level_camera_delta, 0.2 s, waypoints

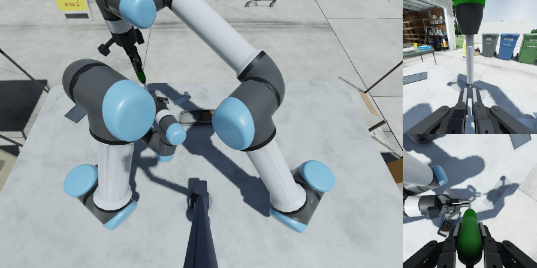R -252 492 562, 1 100 1, -53 0 85, 31. L -239 680 542, -52 23 82, 85 0 53, 6. Camera 845, 0 89 46, 100 0 0

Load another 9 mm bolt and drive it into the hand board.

R504491502500502500490 L503498495500500500502
